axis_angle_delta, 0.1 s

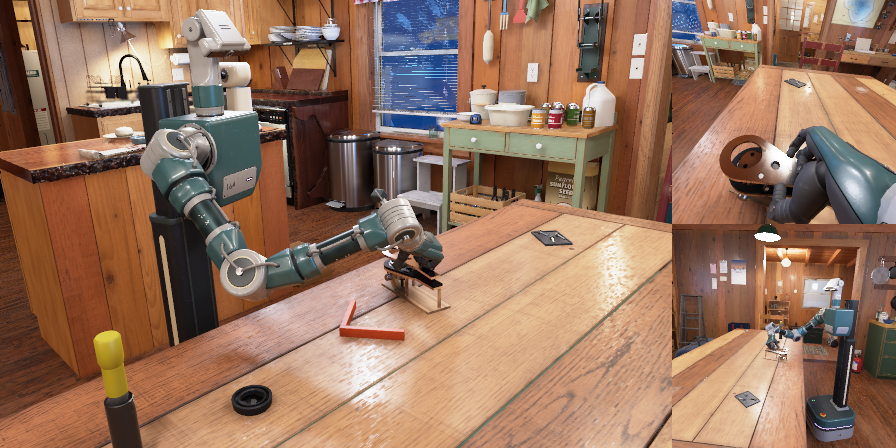R 554 57 75, -40 32 -86, 56 83 4, 23, tips 16 21 107, 17 73 108, 7 45 63, -10 43 56, -22 41 51. Base. Camera 968 -1055 558, -46 84 -30, 88 47 -4

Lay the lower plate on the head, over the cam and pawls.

position: -0.2 -0.2 -0.5; rotation: 0.57 0.82 0.00 1.7; gripper: 0.8; thumb: 0.1 0.8 -0.2; index: 0.1 -0.8 -0.3; middle: 0.0 0.0 0.0; ring: -0.1 0.0 0.0; little: 0.1 -0.1 0.1
base: 0.0 0.0 0.0
